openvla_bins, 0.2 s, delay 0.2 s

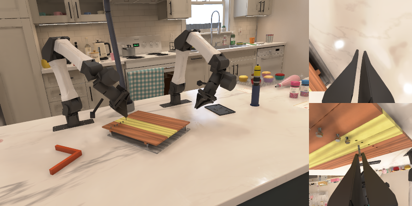R -136 56 987, 69 57 45, -36 -26 90, 6. L 218 19 1107, -45 88 16, 89 42 19, 8. Camera 412, -7 -95 -30

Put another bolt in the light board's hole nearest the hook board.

128 128 128 128 128 128 15 150 126 131 114 167 120 26
